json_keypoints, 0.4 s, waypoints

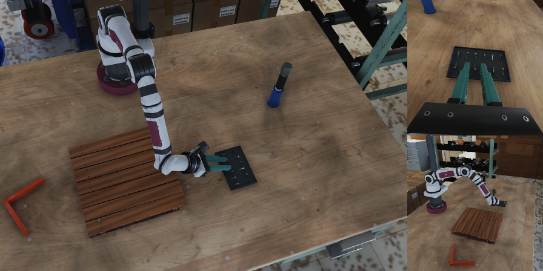R 471 244 32, -2 85 -53, 100 3 0, 21. Camera 1003 -117 1210, -47 24 -85, 32 94 8
{"arm": {"points": [473.5, 142.4, 95.4, 450.4, 243.8, 32.1, 491.5, 244.8, 32.1]}}

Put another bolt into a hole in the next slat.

{"arm": {"points": [473.9, 145.6, 93.5, 455.2, 247.0, 30.0, 487.8, 247.9, 30.1]}}
